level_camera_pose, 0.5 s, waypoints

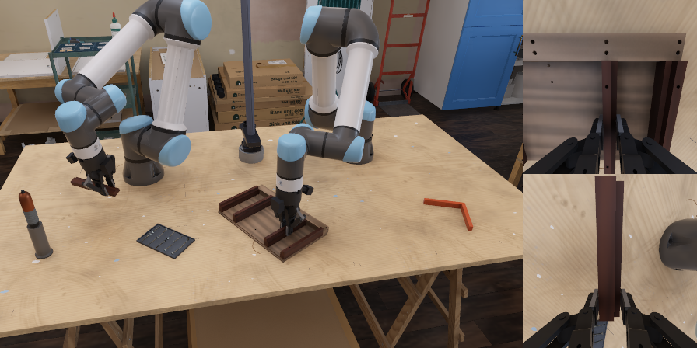R -467 727 1087, 8 96 25, 35 -26 90, 28. L 86 815 1006, 0 100 -1, 66 0 -75, 15. Camera 1615, 1 53 85, 100 -1 0
R383682522508596525535474590028 L522704502500600499566500425015

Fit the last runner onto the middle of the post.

R413678521516588544531453583019 L522702502500600499566500425040
